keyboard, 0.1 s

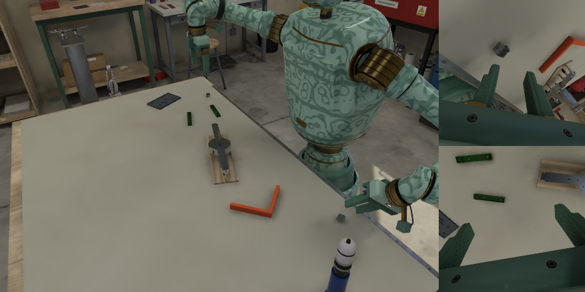R -100 496 1269, 0 100 0, 44 0 -90, 110. L 346 705 685, -53 73 42, -81 -59 0, 34. Base. Camera 779, -3 57 82, 100 5 0

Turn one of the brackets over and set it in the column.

L> d1 f1 s1 i4 q6 l3
